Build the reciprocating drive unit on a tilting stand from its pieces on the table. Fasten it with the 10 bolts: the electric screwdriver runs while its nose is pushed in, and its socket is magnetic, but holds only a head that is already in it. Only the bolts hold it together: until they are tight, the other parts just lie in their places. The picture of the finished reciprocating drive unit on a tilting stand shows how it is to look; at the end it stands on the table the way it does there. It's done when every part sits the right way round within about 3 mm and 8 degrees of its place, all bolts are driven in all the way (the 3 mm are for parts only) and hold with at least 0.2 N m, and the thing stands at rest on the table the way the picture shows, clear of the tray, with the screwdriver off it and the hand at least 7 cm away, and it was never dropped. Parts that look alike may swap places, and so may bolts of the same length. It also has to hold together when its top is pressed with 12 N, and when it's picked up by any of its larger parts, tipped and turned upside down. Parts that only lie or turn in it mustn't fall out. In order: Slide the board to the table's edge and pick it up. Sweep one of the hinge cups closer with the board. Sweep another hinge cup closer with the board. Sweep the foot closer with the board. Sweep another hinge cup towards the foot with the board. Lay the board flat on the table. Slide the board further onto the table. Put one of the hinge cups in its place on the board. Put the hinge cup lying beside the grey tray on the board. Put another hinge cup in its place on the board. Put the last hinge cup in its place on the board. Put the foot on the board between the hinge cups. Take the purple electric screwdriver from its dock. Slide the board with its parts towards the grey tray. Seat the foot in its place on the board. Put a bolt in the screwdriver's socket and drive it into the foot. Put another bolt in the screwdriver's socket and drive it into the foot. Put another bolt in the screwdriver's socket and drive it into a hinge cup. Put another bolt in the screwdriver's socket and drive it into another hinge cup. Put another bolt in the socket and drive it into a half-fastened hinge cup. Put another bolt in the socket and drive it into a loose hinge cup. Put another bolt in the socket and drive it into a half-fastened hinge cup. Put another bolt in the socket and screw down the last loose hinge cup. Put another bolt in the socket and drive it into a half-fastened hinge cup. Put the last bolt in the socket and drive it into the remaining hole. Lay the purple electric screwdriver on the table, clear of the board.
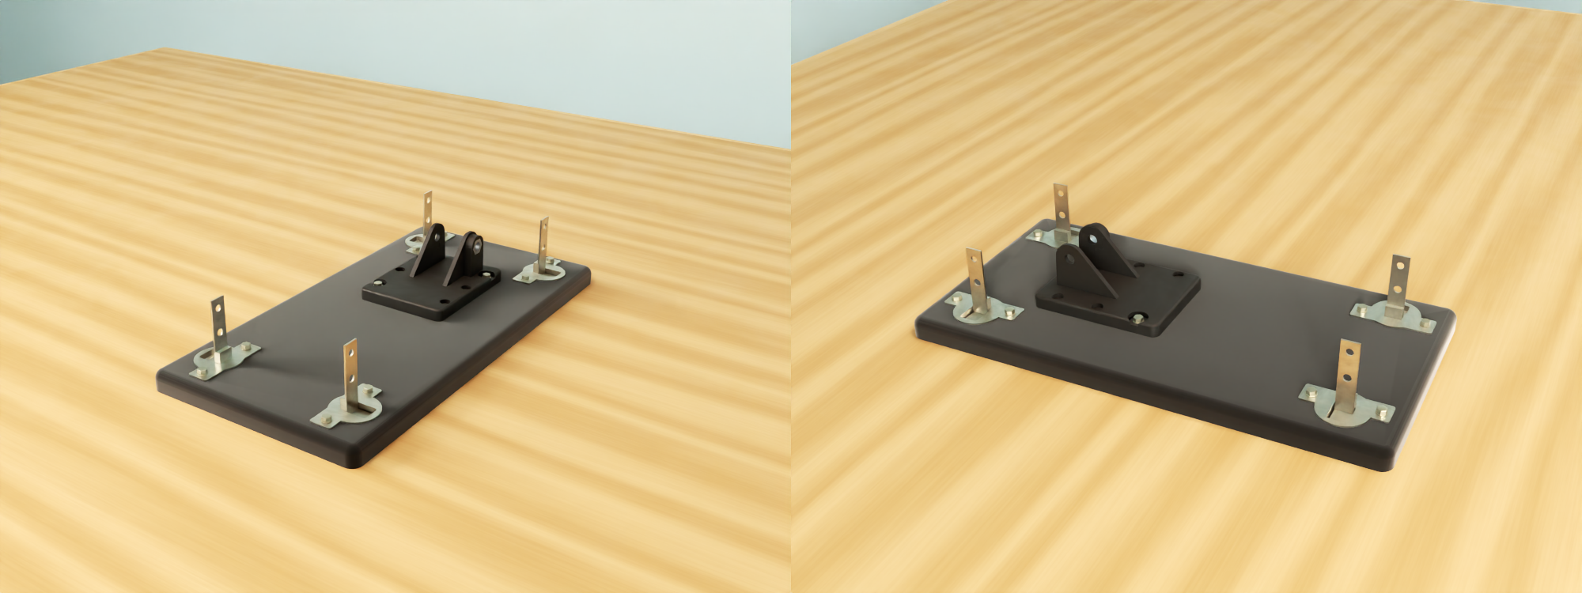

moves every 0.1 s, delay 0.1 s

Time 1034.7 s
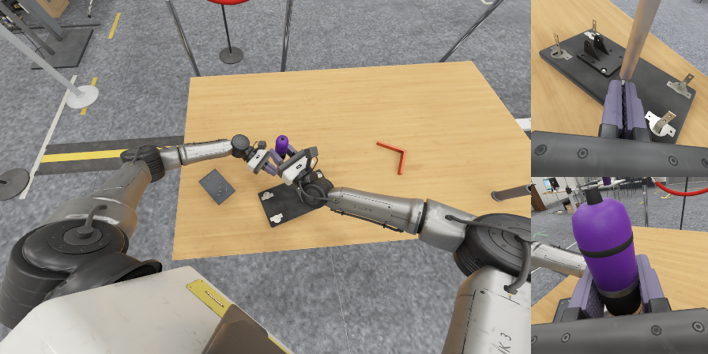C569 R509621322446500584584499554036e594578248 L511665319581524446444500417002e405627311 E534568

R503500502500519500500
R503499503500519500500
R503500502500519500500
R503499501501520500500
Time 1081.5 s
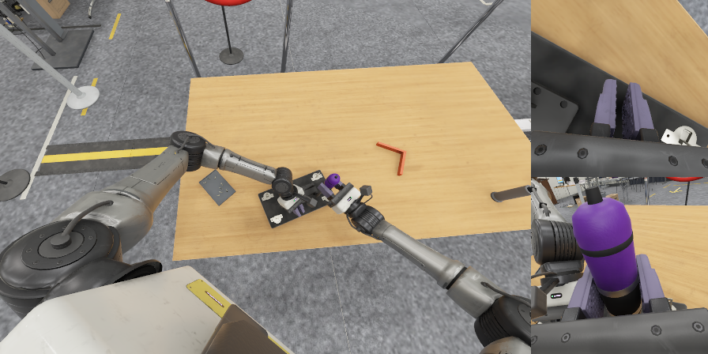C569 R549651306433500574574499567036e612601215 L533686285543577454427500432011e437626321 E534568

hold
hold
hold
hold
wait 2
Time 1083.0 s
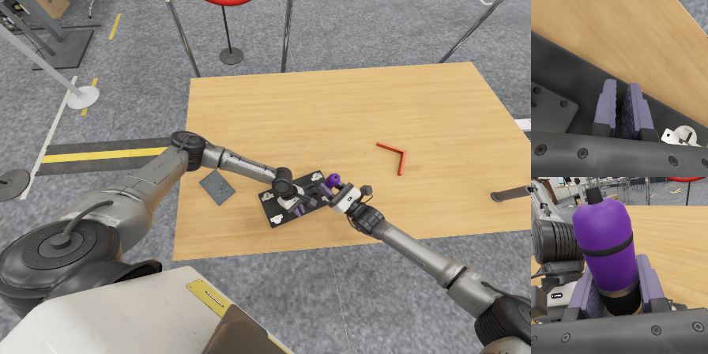C569 R549651306432500574574499568036e612601215 L533686285543577454427500432011e437626321 E534568

hold
hold
hold
hold
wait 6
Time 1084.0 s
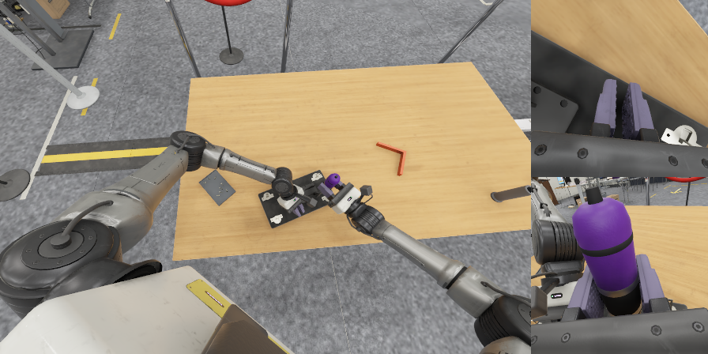C569 R549651306433500574574499567036e612601215 L533686285543578454427500432011e437626321 E534568

hold
hold
hold
hold
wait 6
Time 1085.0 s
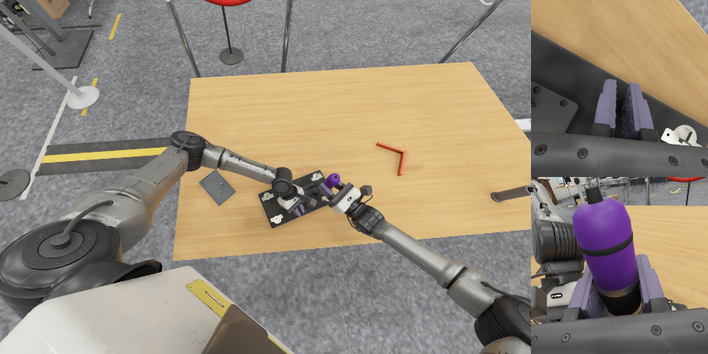C569 R549651306432500574574499568036e612601215 L533686285543578454427500432011e437626321 E534568

hold
hold
hold
hold
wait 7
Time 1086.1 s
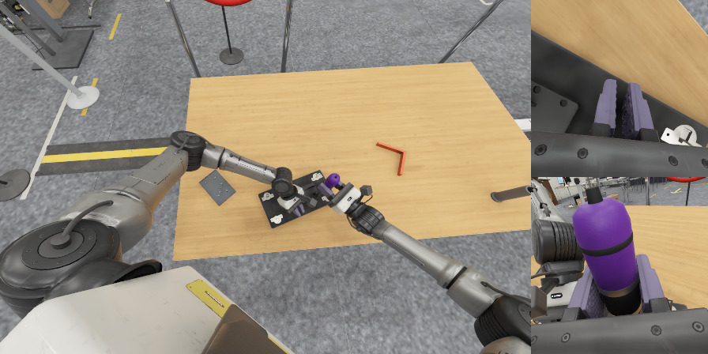C569 R549651306433500574574499567036e612601215 L533686285543578454427500432011e437626321 E534568

hold
hold
hold
hold
hold
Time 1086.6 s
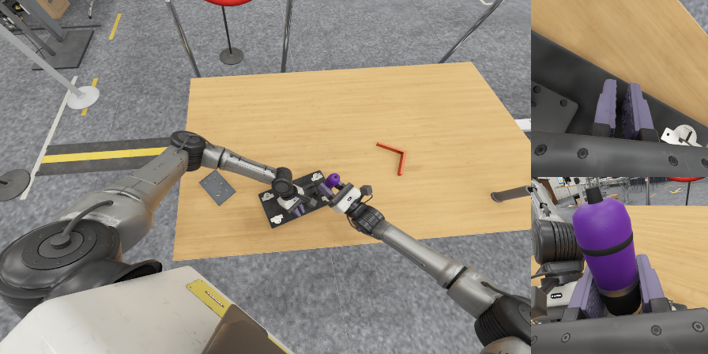C569 R549651306432500574574499568036e612601215 L533686285543578454427500432011e437626321 E534568

hold
hold
hold
hold
hold
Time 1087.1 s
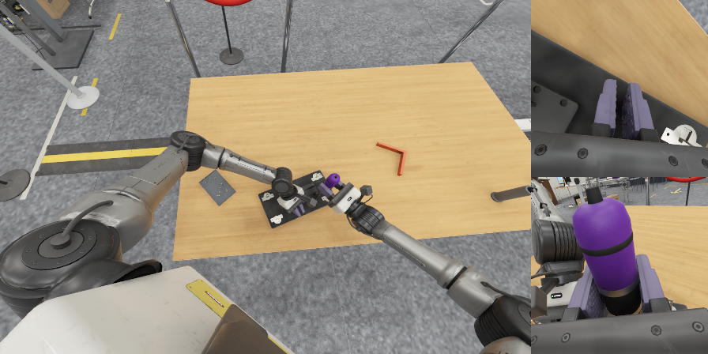C569 R549651306433500574574499567036e612601215 L533686285543578454427500432011e437626321 E534568

hold
hold
hold
hold
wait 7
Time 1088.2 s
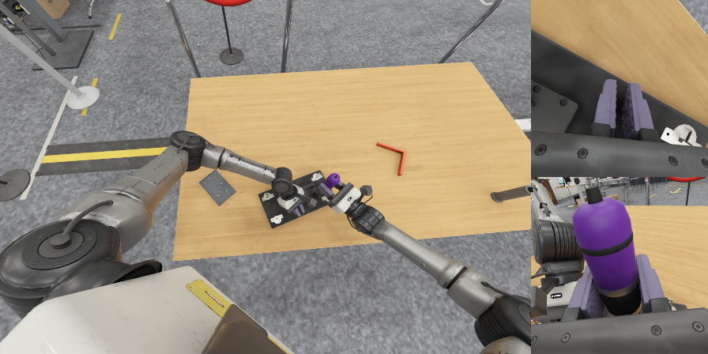C569 R549651306433500574574499567036e612601215 L533686285543578454427500432011e437626321 E534568

hold
R501502498
R500500498
R501499498
R501498498
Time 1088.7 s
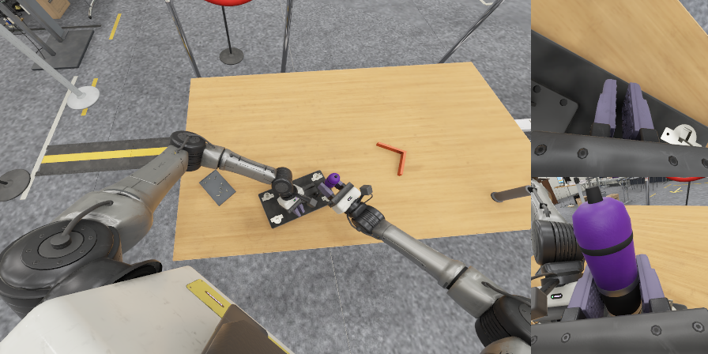C569 R549651306433500574574499567036e612601215 L533686285543578454427500432011e437626321 E534568

R501496498
R501494498
R501491499
R501491499
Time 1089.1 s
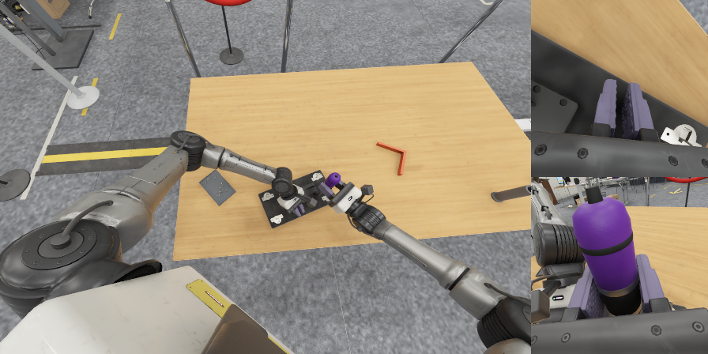C569 R549649306433500574574499567036e613600214 L533686285543578454427500432011e437626321 E534568

R502490499
R502491498
R501494498
hold
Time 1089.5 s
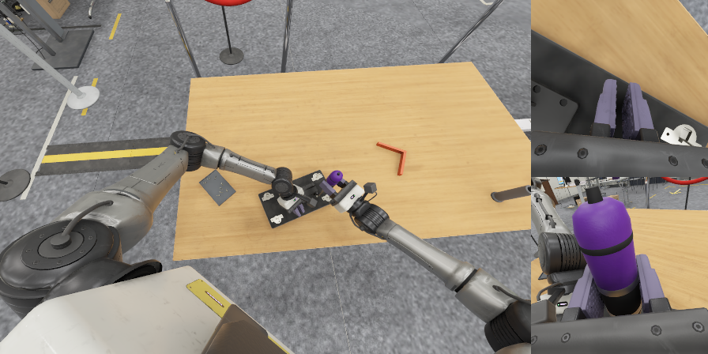C569 R549645306433500574574499567036e614598213 L533686285543578454427500432011e437626321 E534568

hold
hold
hold
hold
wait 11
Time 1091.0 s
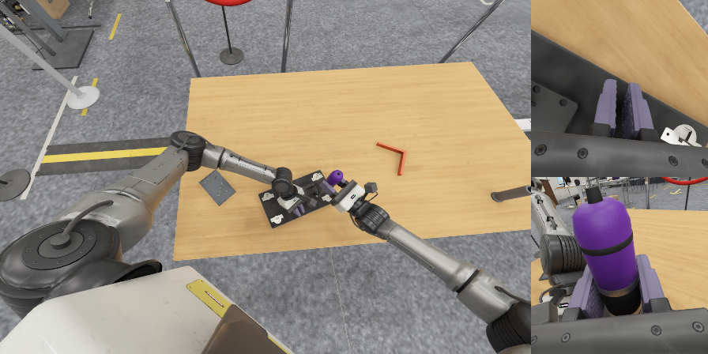C569 R549645306433500574574499567036e614598213 L533686285543578454427500432011e437626321 E534568

hold
hold
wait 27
R502499498 L503503496
R501496498 L503502496
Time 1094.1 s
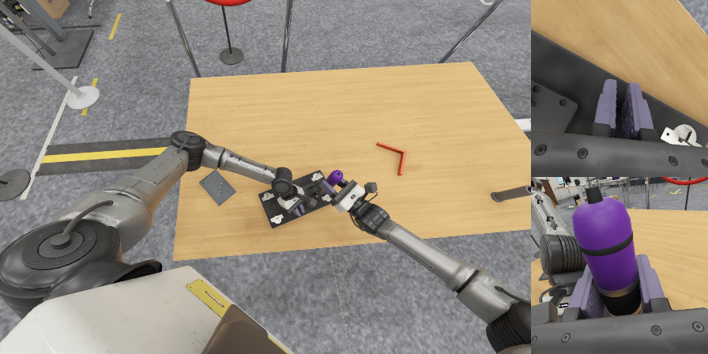C569 R549645306433500574574499567036e614598213 L533686285543578454427500432011e437626321 E534568

R501491499 L503498496
R501483500 L503493496
R499478503500501500500 L501485500500500499503
R493475511500502500500 L498477504501500500503
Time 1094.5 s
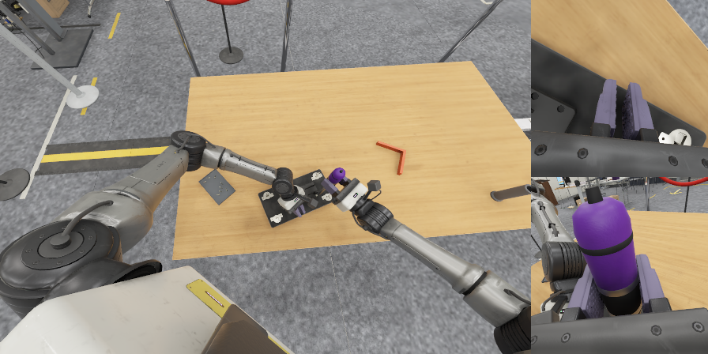C569 R550640306433500574574499567036e615596213 L533684283543577453427500432011e437626322 E534568

R487476519500504500500 L492473505502500501503
R482480527501506500500 L484472507504501503503
R479484531500507500500 L476474509507501504496
R478487533500507500500 L468480512509502506500e480476513
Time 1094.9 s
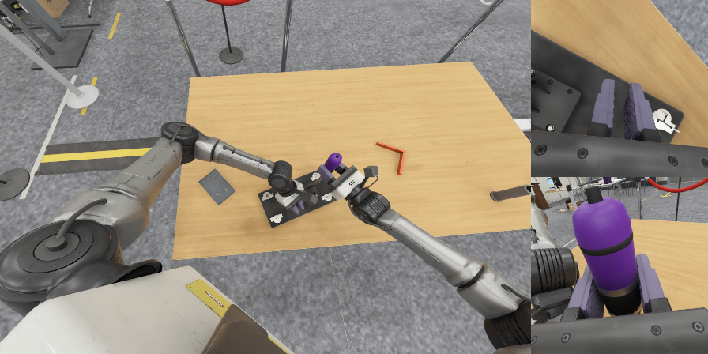C569 R543631315438500578578499562036e614597215 L528673286541580457426501433015e433620325 E534568

R479488532500507500500 L465486514510502507500
R483491526500506500500e476539508 L469490512509502506505
R487493518500505501500 L476494508506502504514
R490494515501504500500 L482496507505502504500
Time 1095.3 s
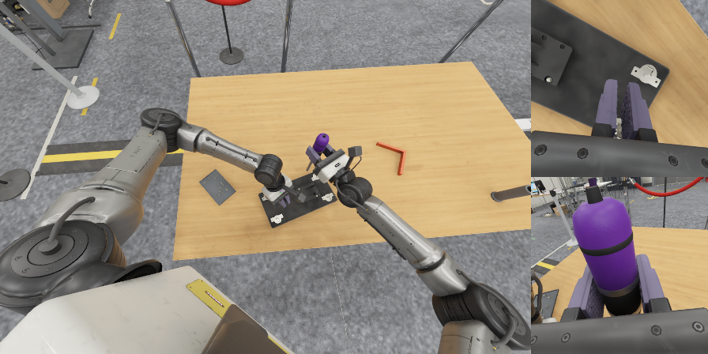C569 R534626328446500584584500554036e604612222 L514667291532589468424504435010e423610330 E534568

R492495515500504499500 L484496508506501504500
R490495515500503500500 L482495508506501504500
R487494518500504500500 L473497510507502505494
R483492522500505500500 L462497514510503507500e477484502
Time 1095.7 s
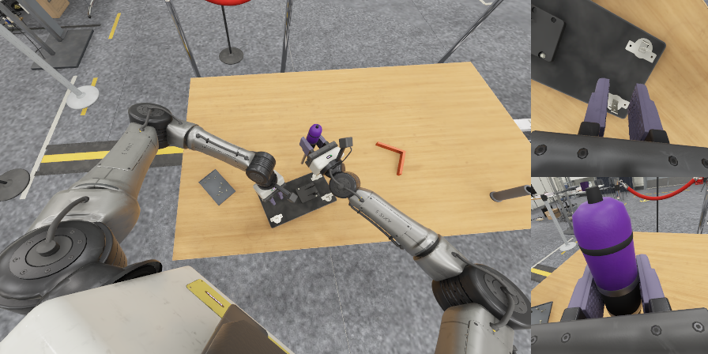C569 R530624335451500587587499549036e601605232 L505666294525594476422505437024e417606331 E534568

R485492522500505500500 L454499518513503509500
R490494517500504500500 L452503519514503510500
R495497508 L453507517513503511500
L454510516513503511500e475489495
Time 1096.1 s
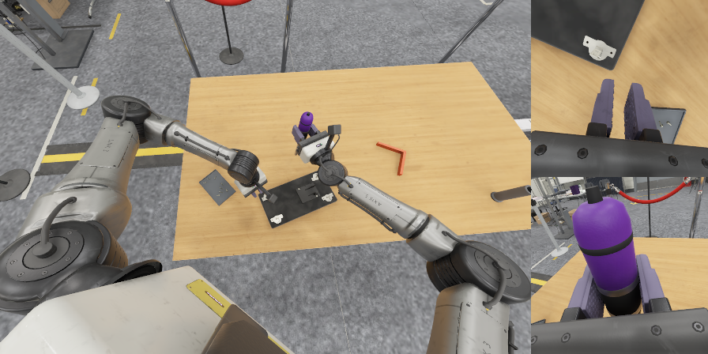C569 R525621342456500590590499544036e597600239 L487666301513599492419506441011e407601330 E534568

L453512517513503511500
L452515519512503510500
R500500501 L454519517511503510500
L459521515511503510500
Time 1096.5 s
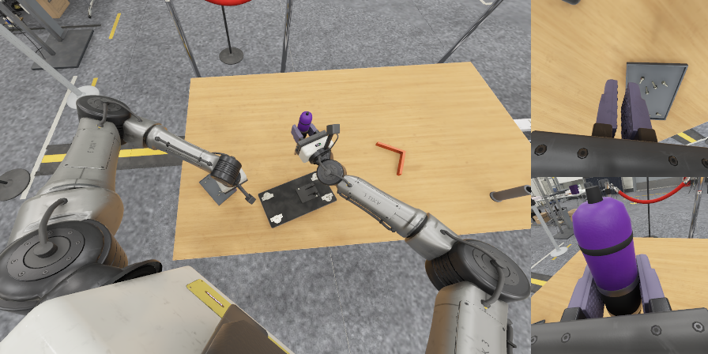C569 R525621342456500590590499544036e596600240 L466672308498599510416504446009e396598327 E534568

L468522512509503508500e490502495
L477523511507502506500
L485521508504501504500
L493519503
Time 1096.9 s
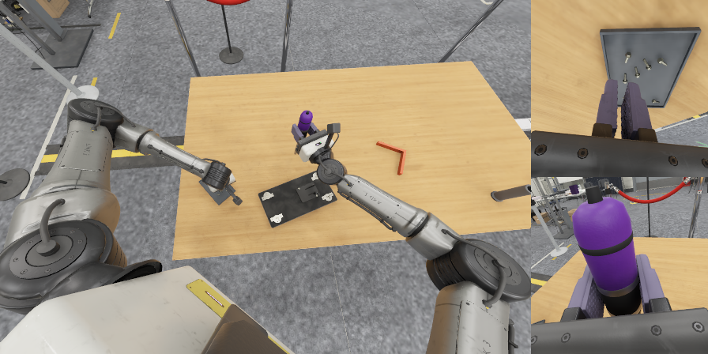C569 R527617341457500590590499543036e598596238 L456678313488597522413501450009e392594324 E534568

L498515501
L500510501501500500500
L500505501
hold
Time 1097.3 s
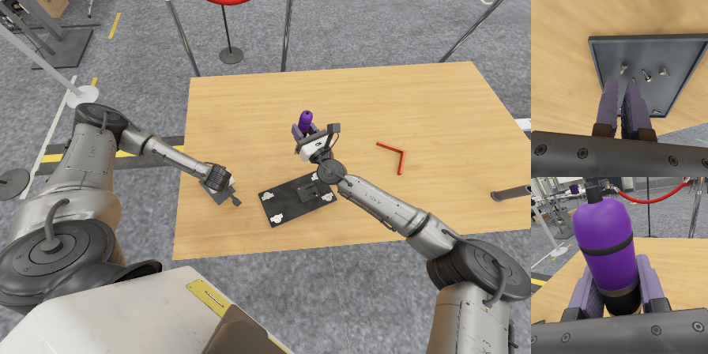C569 R527617341457500590590499543036e598596238 L455684313487596523413500450009e393598323 E534568

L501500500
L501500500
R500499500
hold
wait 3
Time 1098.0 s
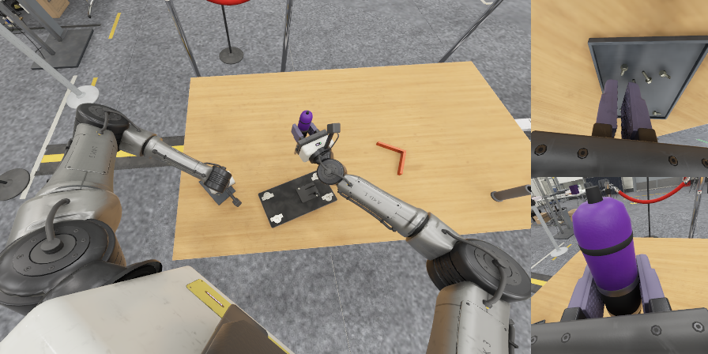C569 R527617341457500590590499543036e598596238 L455684313487596523413500450009e393598323 E534568

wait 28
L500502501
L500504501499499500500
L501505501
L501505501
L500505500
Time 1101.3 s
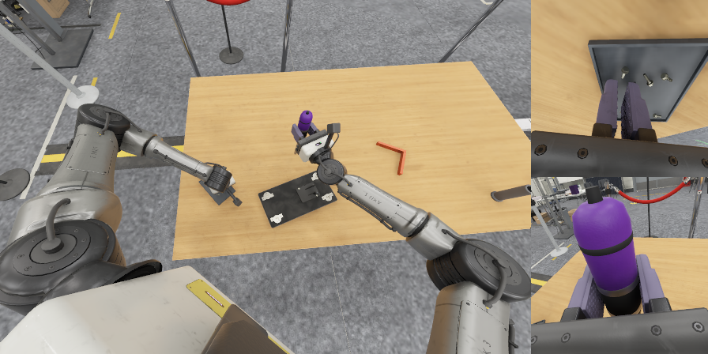C569 R527617341457500590590499543036e598596238 L455686313487597522414500450009e394599323 E534568

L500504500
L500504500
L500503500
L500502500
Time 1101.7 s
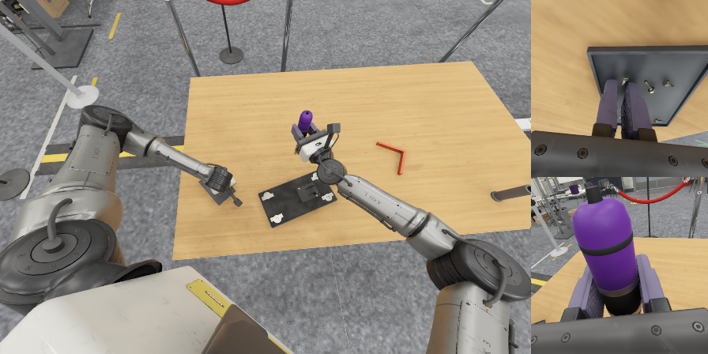C569 R527617341457500590590499543036e598596238 L455687313487597522414500450009e394599323 E534568

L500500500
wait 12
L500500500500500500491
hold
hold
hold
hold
